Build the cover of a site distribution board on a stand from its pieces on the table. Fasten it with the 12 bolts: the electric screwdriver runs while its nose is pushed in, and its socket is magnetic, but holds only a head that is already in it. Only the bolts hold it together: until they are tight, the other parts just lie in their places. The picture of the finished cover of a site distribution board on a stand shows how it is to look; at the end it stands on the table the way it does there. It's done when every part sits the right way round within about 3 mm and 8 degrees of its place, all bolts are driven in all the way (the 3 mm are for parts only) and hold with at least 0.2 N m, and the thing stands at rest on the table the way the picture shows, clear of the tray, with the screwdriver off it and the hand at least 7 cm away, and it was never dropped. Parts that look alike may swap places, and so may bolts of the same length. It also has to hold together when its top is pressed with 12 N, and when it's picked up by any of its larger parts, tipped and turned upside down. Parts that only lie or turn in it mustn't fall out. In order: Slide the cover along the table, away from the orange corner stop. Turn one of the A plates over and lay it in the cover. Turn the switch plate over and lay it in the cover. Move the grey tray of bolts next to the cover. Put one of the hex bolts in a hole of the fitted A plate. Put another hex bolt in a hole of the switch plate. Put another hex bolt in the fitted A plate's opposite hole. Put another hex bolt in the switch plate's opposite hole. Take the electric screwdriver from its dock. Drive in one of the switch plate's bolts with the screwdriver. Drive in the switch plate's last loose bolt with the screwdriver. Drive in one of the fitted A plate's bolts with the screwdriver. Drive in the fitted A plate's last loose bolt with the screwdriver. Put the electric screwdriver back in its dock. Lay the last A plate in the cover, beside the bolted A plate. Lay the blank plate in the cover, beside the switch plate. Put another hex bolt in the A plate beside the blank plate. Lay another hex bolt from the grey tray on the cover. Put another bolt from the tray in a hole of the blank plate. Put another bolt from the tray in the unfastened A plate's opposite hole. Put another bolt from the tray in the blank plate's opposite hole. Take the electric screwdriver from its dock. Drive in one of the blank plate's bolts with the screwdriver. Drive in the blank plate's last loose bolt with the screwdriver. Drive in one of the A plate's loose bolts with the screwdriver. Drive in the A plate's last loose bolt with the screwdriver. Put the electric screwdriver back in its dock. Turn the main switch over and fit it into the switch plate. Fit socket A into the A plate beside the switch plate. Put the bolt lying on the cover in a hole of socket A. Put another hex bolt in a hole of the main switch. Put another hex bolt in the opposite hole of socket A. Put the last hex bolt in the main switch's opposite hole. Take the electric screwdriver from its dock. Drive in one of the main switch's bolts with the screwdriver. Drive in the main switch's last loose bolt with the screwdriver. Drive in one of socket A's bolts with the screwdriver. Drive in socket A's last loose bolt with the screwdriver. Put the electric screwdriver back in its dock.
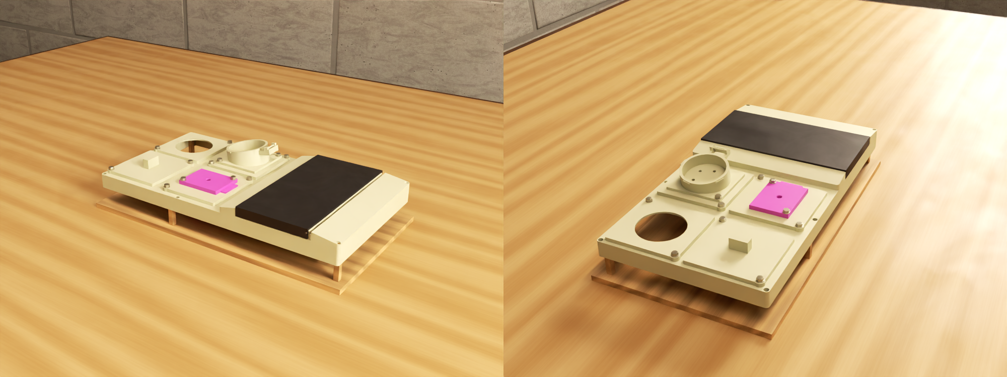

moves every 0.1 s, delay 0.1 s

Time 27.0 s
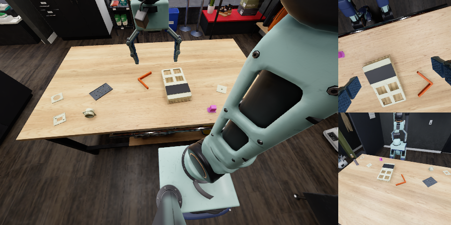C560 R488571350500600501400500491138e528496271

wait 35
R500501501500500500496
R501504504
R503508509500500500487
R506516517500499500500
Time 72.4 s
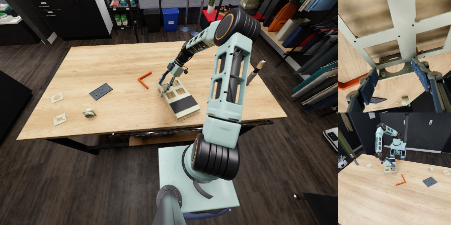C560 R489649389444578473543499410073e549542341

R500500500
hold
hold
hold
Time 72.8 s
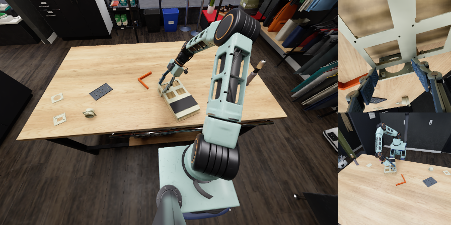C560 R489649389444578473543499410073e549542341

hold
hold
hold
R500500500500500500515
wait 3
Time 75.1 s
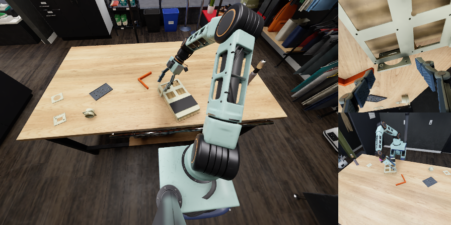C560 R489644389446580474543499410088e548539339

R494483496509499481500
R493483496511500475500
R492483497512501473500
R491485497513500473503
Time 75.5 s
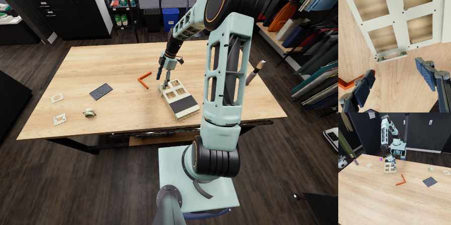C560 R487637388472595486543499410088e535525330

R492490496513500473503
R493496496513500472503
R492499496513500472497
R492500497513500472495
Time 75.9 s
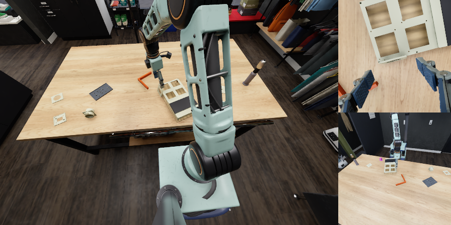C560 R484634386512599505543500409092e514517319

R493500497513500472500
R491500496513500471500
R491503496513500471500
R492508496514500472500
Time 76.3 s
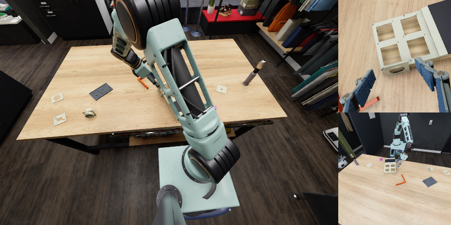C560 R481633385546586521542500409087e492522313

R492516496513500472500
R492525495513500473500
R493532496512500475500
R495534497510499478500
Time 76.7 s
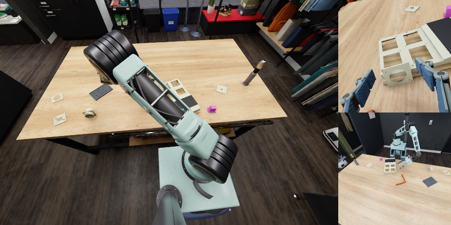C560 R477641383577552536542501409087e469542310

R498532498507499484500
R501526501505499490500
R503518502503500495500
R503510502501500498500
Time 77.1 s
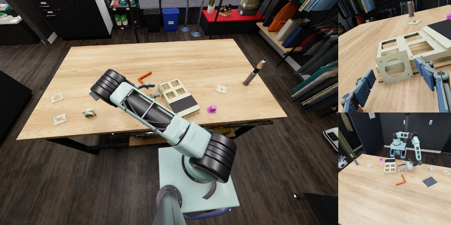C560 R476652383586531541543501410087e457567310

R502504502
hold
hold
hold
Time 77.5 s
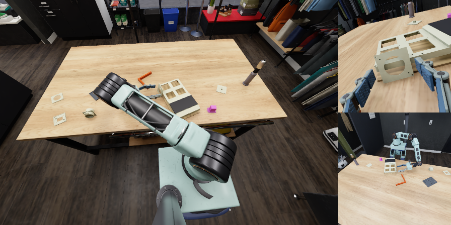C560 R477655384587529541542501409087e457571310

hold
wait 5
R502501501
R504501502499499500503
R505502503
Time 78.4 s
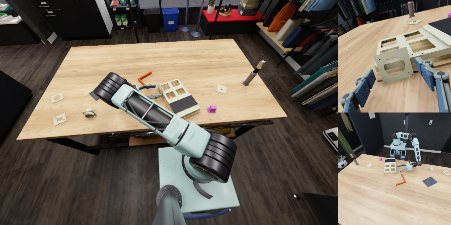C560 R478655384586529541543500410087e457571310

R505502503499500499496
R505502502
R505501502500500500493
R504501502
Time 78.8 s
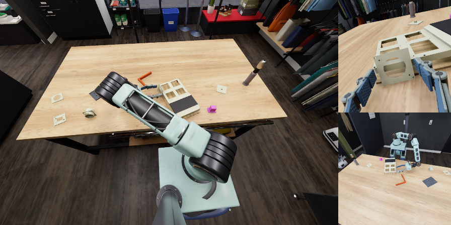C560 R480656385586529541543499410083e457571311

R503501502
hold
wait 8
R501501499
R502502499500500500489
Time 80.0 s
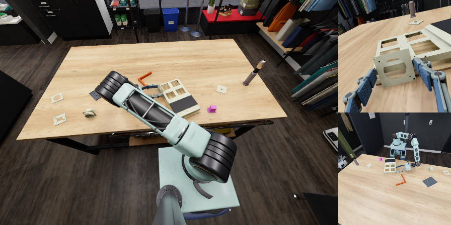C560 R481656386586529541543499410081e457570312

hold
hold
R500500500
hold
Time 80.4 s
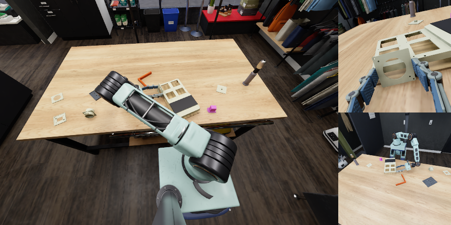C560 R481657385586529541543499410073e457570312

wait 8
R499498500
R498496499
R497490498
R495484497500501501500
R498475497499505504500
